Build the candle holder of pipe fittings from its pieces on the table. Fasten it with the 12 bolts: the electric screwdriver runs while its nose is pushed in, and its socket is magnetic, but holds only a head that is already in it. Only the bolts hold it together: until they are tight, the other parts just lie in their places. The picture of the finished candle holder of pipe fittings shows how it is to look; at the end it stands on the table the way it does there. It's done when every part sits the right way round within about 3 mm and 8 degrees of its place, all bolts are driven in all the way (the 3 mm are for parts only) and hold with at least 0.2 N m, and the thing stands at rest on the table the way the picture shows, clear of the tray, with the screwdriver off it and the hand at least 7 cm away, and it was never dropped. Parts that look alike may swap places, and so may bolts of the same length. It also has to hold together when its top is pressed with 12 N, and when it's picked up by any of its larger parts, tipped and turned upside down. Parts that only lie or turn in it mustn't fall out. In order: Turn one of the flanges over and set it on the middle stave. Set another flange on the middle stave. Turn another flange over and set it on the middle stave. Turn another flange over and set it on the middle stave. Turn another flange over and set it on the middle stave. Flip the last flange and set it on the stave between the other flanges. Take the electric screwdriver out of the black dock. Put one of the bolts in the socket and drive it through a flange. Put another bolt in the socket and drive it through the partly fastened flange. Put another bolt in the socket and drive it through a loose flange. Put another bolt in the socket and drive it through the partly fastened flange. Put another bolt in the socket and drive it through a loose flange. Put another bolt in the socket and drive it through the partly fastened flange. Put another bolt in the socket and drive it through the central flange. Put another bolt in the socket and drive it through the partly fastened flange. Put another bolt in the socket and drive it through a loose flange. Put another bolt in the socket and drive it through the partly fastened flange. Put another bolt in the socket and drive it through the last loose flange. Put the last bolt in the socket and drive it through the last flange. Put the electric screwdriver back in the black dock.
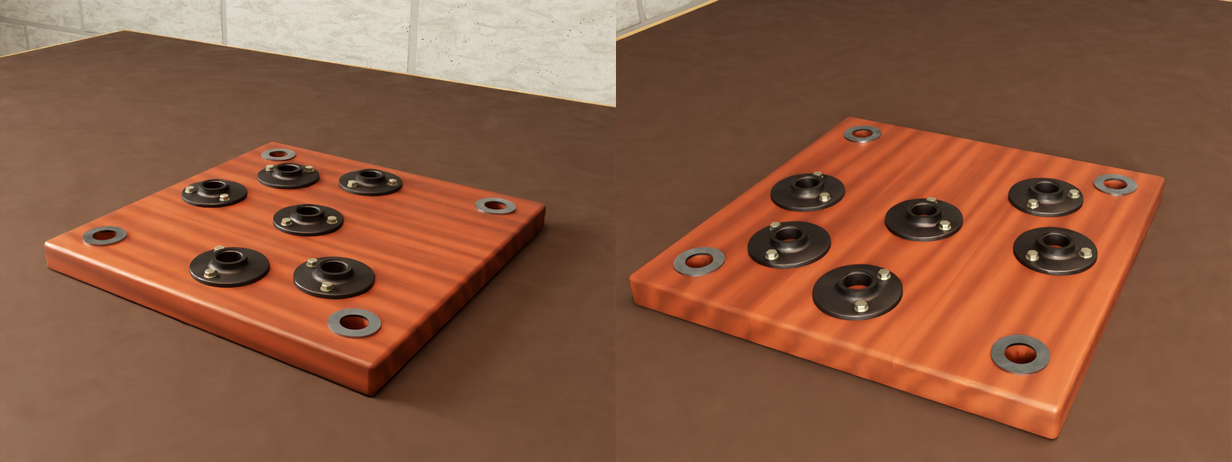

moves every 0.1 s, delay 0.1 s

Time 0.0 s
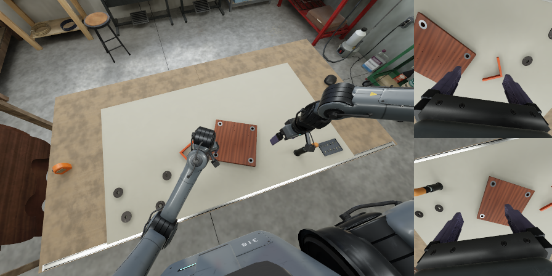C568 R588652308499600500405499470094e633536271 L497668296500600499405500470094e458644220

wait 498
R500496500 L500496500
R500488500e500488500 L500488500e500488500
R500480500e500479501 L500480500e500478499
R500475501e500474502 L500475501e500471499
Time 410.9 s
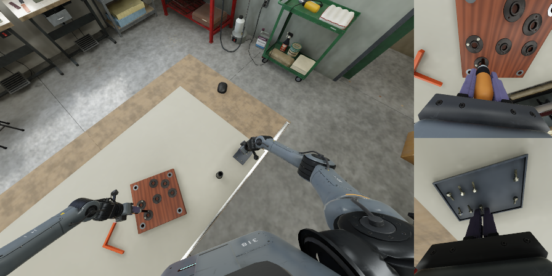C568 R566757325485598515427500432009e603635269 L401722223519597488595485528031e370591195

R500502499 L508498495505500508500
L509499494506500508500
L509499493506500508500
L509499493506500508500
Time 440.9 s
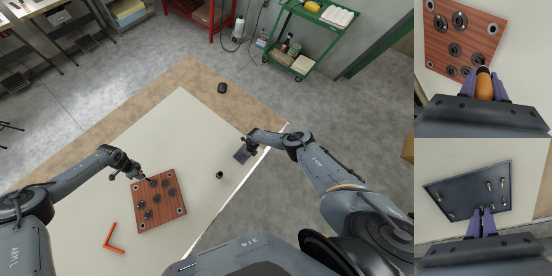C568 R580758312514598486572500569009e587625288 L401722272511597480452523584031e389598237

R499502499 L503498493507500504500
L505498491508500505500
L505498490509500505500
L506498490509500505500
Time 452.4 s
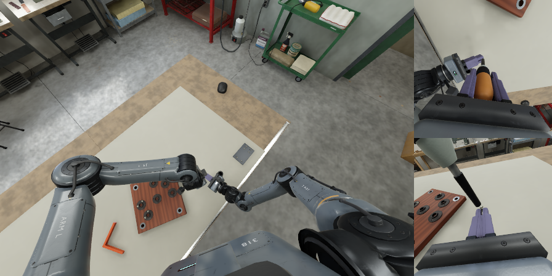C569 R496731276427539556561500579003e587646259 L492695270508598519450488586031e416601258

L500503500
L500502500
L500501501501502500500
L501500501501506501500
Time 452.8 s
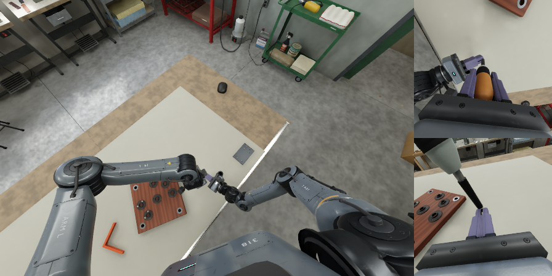C569 R496731276427539556561500579003e587646259 L492697270508598519450488586031e417602258

L501500503500509502500
L502500504499511503500
L503500506497514504500e512491509
L504499506495517505500
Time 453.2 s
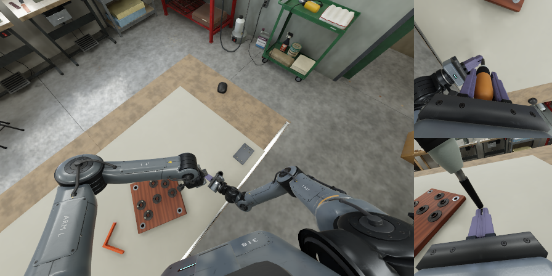C569 R496731276427539556561500579003e587646259 L493697271507598517461487591031e418601259

L504499507494520506500
L504500508494522505500
L504499507494525505500
L504498507495527504500
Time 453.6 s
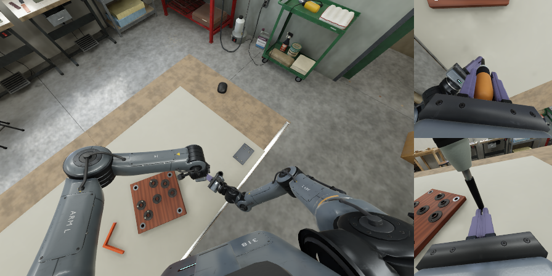C568 R496731276427539556561500579003e587646259 L494697275502600507491494599031e426597264

L503499504497529502500e513488508
L501499501499530500500
L500499499500530500500
L500499500500531500500
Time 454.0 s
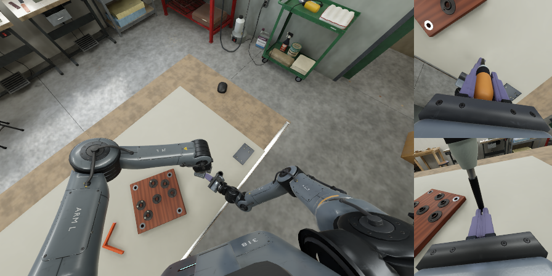C568 R496730276427539556561500579003e587646259 L495696276499600501529499596031e432591267

L501500500500531499500
L500500500500530499500e505488503
L500499499500530500500
L501499500500530500500
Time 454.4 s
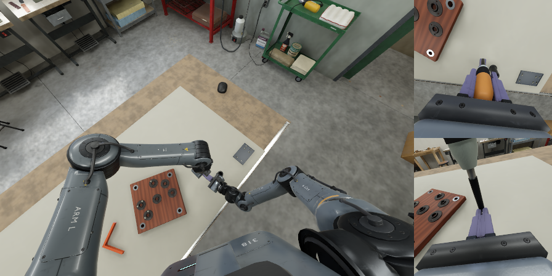C569 R496730276427539556561500579002e587646259 L495696276500600501569499572031e434587269

L501500500500528499500
L500499500500524499500
L500499500500515499500
hold
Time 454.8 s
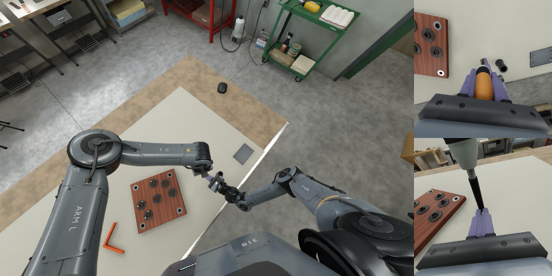C569 R496731276427539556561500579003e587646258 L495697276500600501595500532031e436584270

hold
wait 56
R500500501500500500514
R500500501500500500507
hold
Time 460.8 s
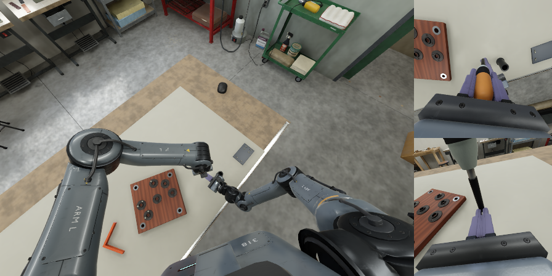C569 R496731276427539556561500579003e587646259 L495697276500600501596500527031e436583270

R499500500
hold
hold
hold
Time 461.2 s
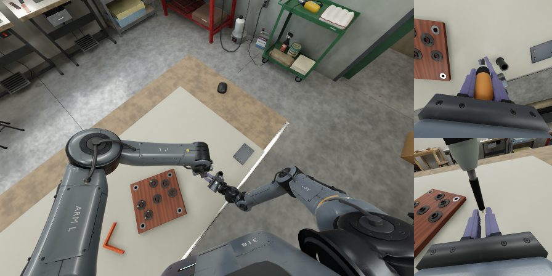C569 R495731276427539556561500579009e587646259 L495697276501600501596499527031e436584270

hold
R501500499
R503501498 L500497500
R507501497 L497495499
R513500498499500498500 L490494499
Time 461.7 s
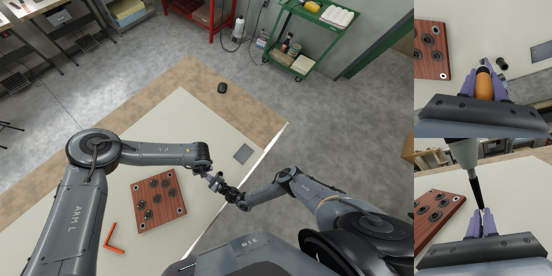C568 R496731276427539556561500579009e587646258 L495697276501600501596499527031e436583270

R520500502496500495500 L481496498499500500500
R528501510493500491500 L469500496498500499500e473493494
R534501518491500488500 L460504494497500498500
R538500524488500485500 L454506493497500498500e453504482
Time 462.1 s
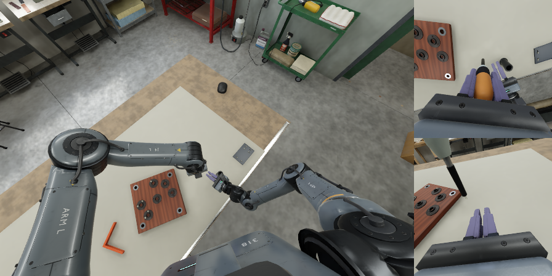C569 R505731277431548554561500579009e595642263 L487696275501600500596499527031e428581268

R541500527487500483500 L451507493496500498500
R543501529486499482500 L451509494496500498500e452511472
R543504530486499482500 L450510495497500498500
R543509531486500482500 L450511494497500498500e460512468
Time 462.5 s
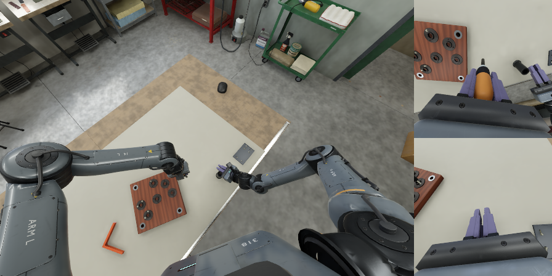C569 R520731286443570544561499580009e609625276 L469698272504600495596497527031e407583259

R543513529486500482500e504473519 L451510494497500498500
R543514529486500482500 L450510493497500498500e470506470
R543515529486500482500 L450509495497500499500e473508469
R544514527486500482500 L450509493496500499500
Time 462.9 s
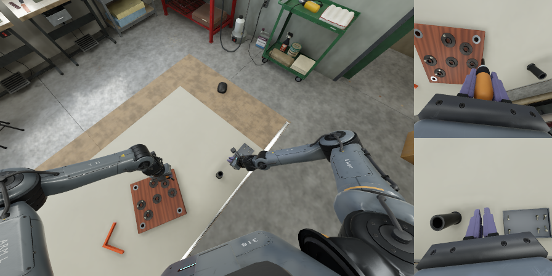C569 R542736301468591525560499580009e613613284 L444704269508599490596495527031e391586245

R544513528486500482500 L452509493497500498500
R542513529486500482500 L453510494497500498500e485505477
R538514526487501483500 L455511493497500499500
R534516523488501484500 L462514493498500499500
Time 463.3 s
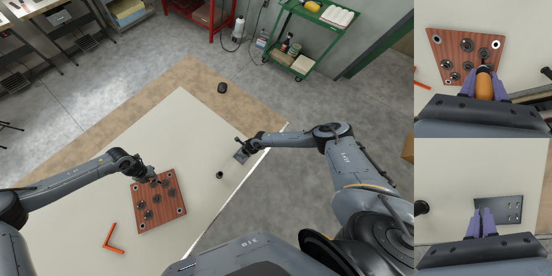C568 R559742312490599508560500580009e604611291 L425708266510598485596494528031e383588234

R529517518490500487500 L470515494498500499500
R521516513493500491500 L477515495
R515514508495500493500 L484512497
R508510506 L490509498499500500500
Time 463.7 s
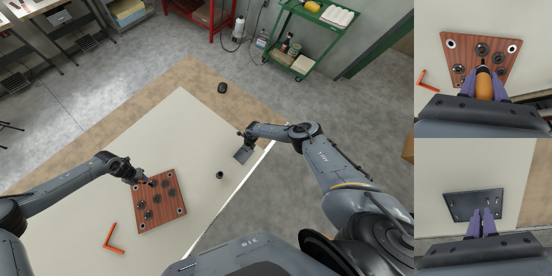C568 R574749322512599491560500580009e587618293 L408715263512598481596494528031e382591230

R504506504499500498500 L494505500
hold
hold
L499499500500500499500
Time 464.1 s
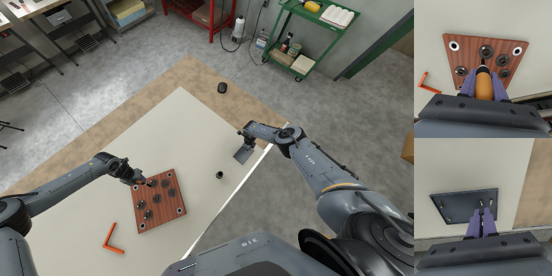C568 R577752323516598488560500580009e579623291 L405718263512597481596494528031e382593230

hold
hold
hold
hold
hold
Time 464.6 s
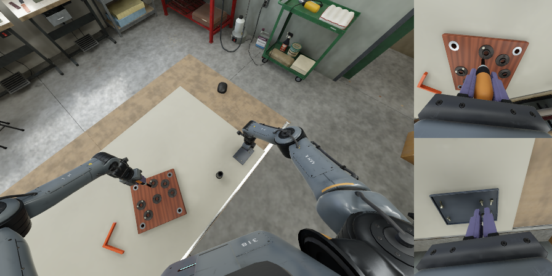C568 R576752323516598488560500580009e579623291 L405718263513597481596493528031e382593230

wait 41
R500502500 L501502500
R500505501500499500500 L501505500
R500507500 L501506500
R500508500 L500504500
R500507500 L500503500
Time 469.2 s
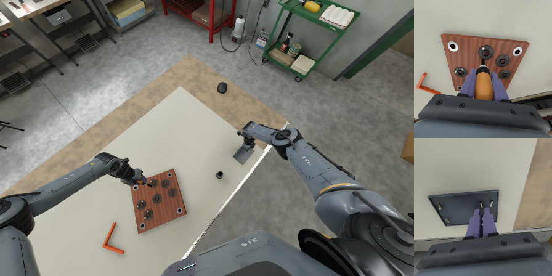C568 R577754324516598488559500580009e576625290 L405720263513597481596493528031e383594231

R499505501 L500502500
R500504501 L499501501
R500503500 L499501502
R501503500 L499501501501500501500
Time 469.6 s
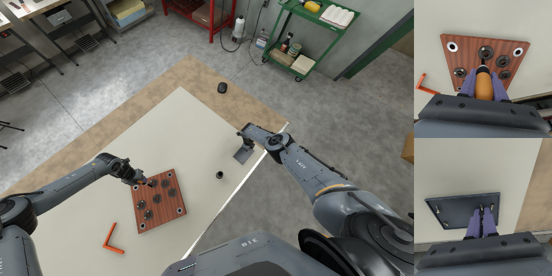C568 R576756324516598488559500580009e571629287 L405721263513597480596493528031e384595231

L501500500502500502500
R499502499 L502499497505500503500
R500502500 L503498494507500504500
L505498492509500505500
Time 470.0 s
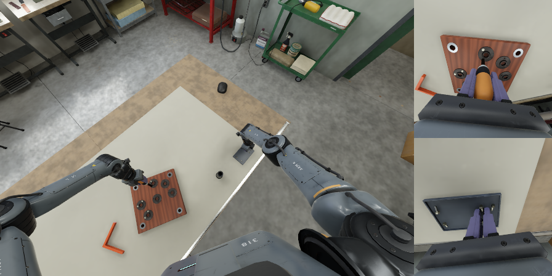C569 R576758324516598488559500580009e569630285 L406721262510598484596494527031e382595230

L506498490509500505500e489500479
L505498491509499505500e490504477
L505499491508499505500
L503499494505500503500
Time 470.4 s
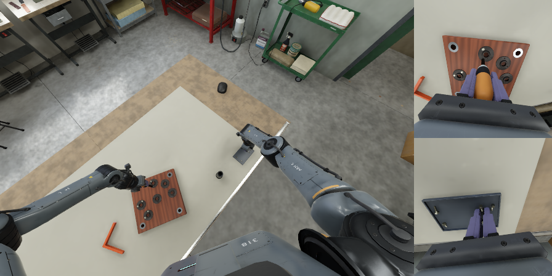C569 R577758324516598488559500580009e568631285 L408721259504600495596498527031e378595221

L501499498
hold
hold
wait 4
R500501500500500500491 L500500500
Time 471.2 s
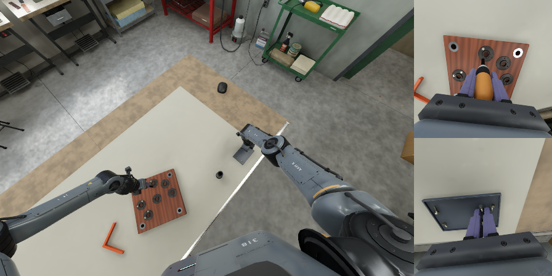C569 R577758324516598488559500580009e569630285 L409721256500600501596500527031e377595218

L500502500
L500503500
L500504499
L500503499
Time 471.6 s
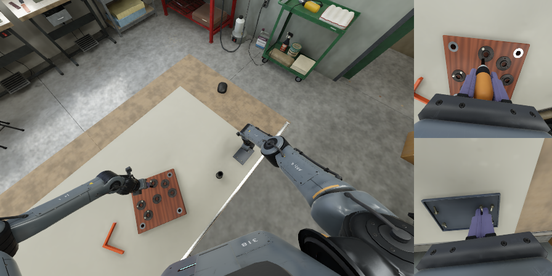C568 R577758324516598488559500580002e568631285 L409722256500600501596500527031e377595218

L500504499
L500504499
L500504499
L500504499
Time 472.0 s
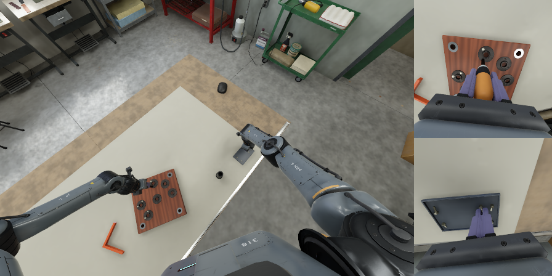C568 R577758324516598488559500580003e568631285 L409722256500600501596500527031e377596218

L500504499
R499500498 L501504499
R499498498 L501505499
R500494499
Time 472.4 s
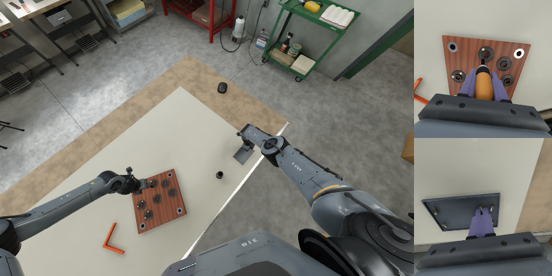C568 R577758324516598488559500580003e569630285 L409723256500600501596500527031e377596219

R501488501
R501485501
R500483501 L501505499
R500485500
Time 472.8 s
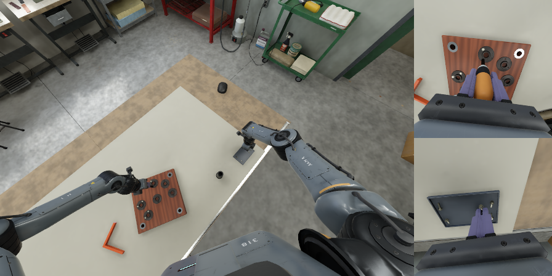C568 R577753324516598488559500580003e577624290 L409723257500600501596500527031e378596219

R501489500
R501493499
hold
L500504499
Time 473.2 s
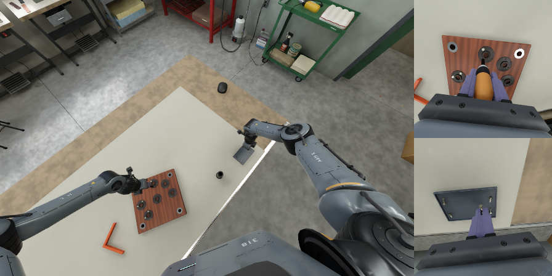C568 R576748324516598488559500580003e583619293 L409723257500600501596500527031e378596219

hold
hold
hold
hold
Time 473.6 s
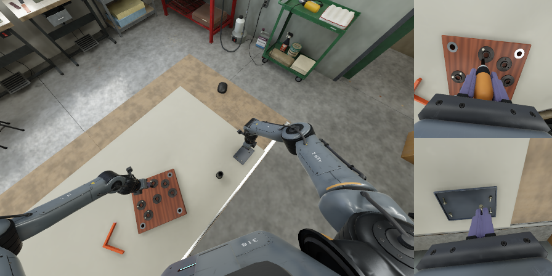C568 R576748324516598488559500580003e584619293 L409723257500600501596500527031e378596219

hold
hold
hold
hold
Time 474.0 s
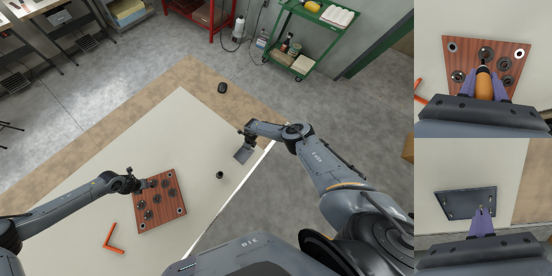C568 R576748324516598488559500580003e584619293 L409723257500600501596500527031e378596219

hold
hold
hold
hold
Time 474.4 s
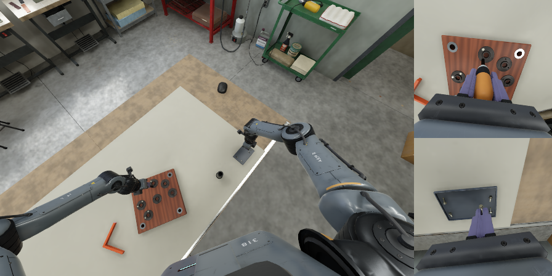C568 R576748324516598488559500580003e584619293 L409724257500600501596500527031e378597219

hold
hold
hold
hold
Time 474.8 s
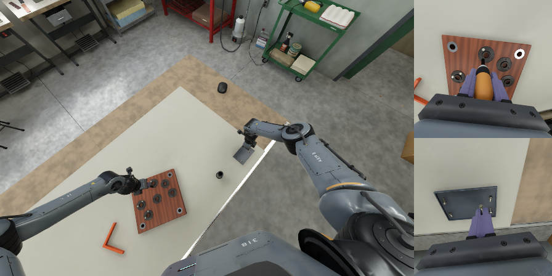C569 R576748324516598488559500580003e584619293 L409724256500600501596500528031e378597219

hold
hold
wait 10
R498500499501500501500 L501501499
R493499496502500503500 L501499499
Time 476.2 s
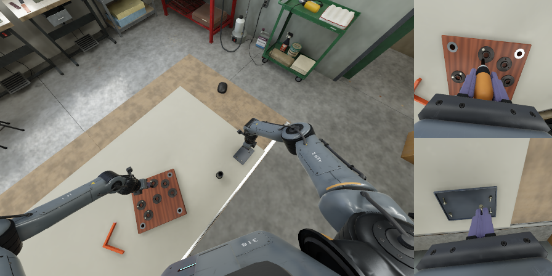C568 R576748324516598488559500580003e584619293 L409724256500600501596500527031e378597219

R484496491505500506500 L503494500
R473493486508500510500 L506488500
R464491481510500514500 L514481501501500499500
R456489477512500517500 L521477502502500499500
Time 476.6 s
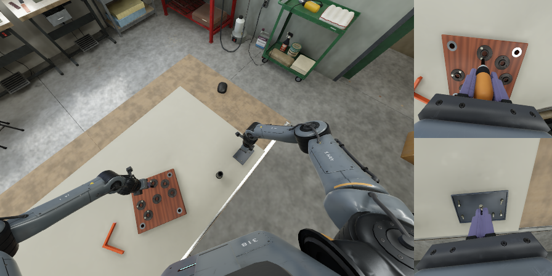C568 R567746319505600497559499580003e593615293 L411720256500600501596500527031e377595218

R454488475513500518500 L531476504502500499500
R455487475514501518500 L539475507502500499500
R455487474514500518500 L543474510503500499500
R454486473514500519500 L544474508503500498500
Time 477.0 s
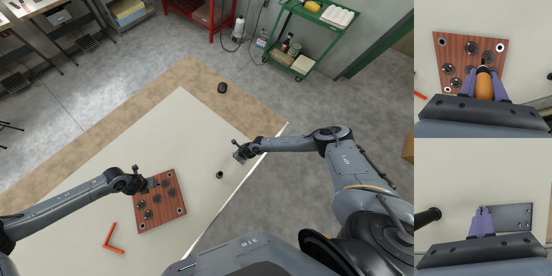C569 R547740308479596517560499580003e608613288 L426709259501600505596497527031e377593220

R453486472513500519500 L544476507503500498500e511498523
R454486472513500518500 L545477507502500499500
R455487473514500518500e491524484 L547478508503500499500
R456490472514500519500 L547479508503500498500
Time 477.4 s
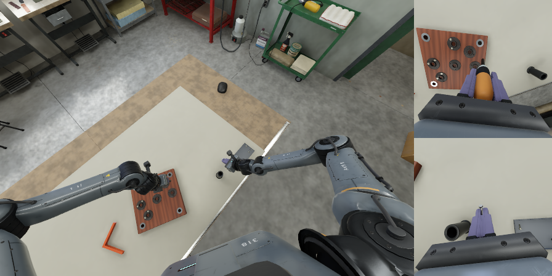C569 R527733296454582535560500580003e611618281 L446698262504599510596494527031e382592230

R456494472515500519500 L547483507503500498500
R456499472515500518500 L547489507503500498500
R457501473514500517500 L550493506503501498500
R461501475512500516500 L551495508503500499500
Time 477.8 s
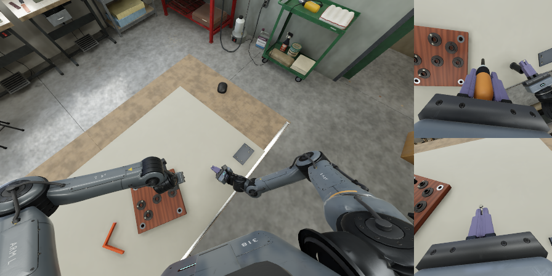C568 R510731286437561548561500579003e602634271 L465692265506599514596490527031e393595243

R470500481510500512500 L550496508503500498500e541508529
R480500487507500508500 L545497508503500498500
R488500493504500505500 L533498506503500499500
L522499505
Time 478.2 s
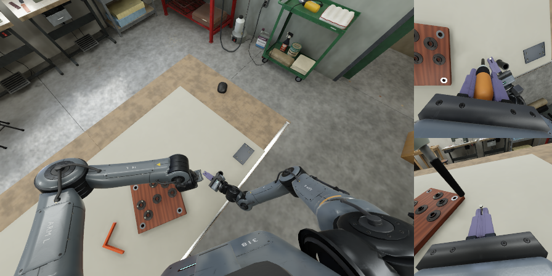C569 R497731277427540556561500579003e589645259 L486691269508598518596487526031e410599256

L512500503
R500500500
L500499500
hold
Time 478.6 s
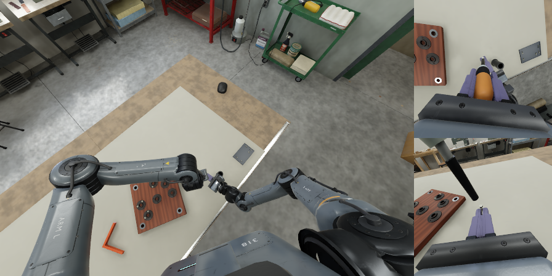C568 R496731276427538556561500579003e588646257 L493691270509598520595486526031e416601258

hold
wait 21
L500501500
L500506500
L500510500
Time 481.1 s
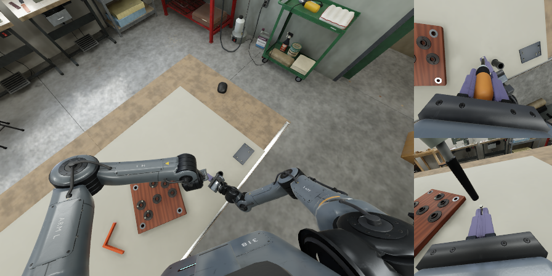C568 R496731276427539556561500579003e588646257 L493691270509598520595486526031e416601258

L501509501
L501507501
L500505501
L500504501
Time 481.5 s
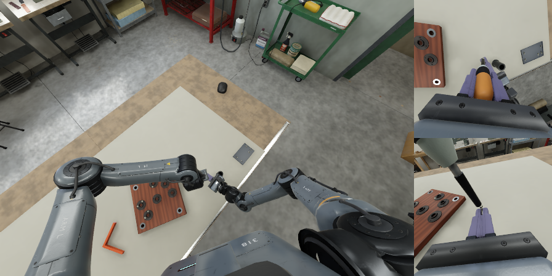C568 R496731276427539556561500579003e588646257 L493695270509598520596486526031e416603257

L499503501
L500502500
L500501501500497499500
L501500502499493498500
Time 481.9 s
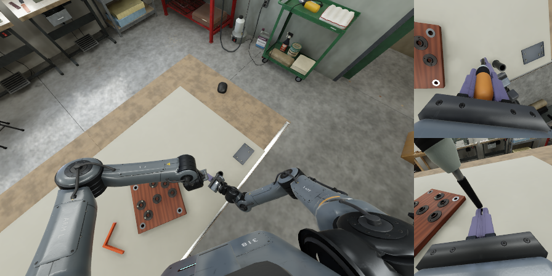C569 R496731276427539556561500579003e588646257 L493697270509598520595486527031e416604257

L501500503498490499500
L502500504497488499500
R500499500 L503499506495485500500
L503499507493482501500
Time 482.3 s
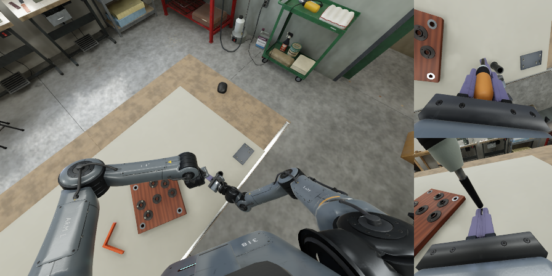C568 R496731276427539556561500579003e588646257 L493697272507598517589486543031e417605257

L504499508492479501500e517496509
L504499507492477501500e519486514
L503499507492475502500e521480517
Re498499504 L503500506493473502500e519482514
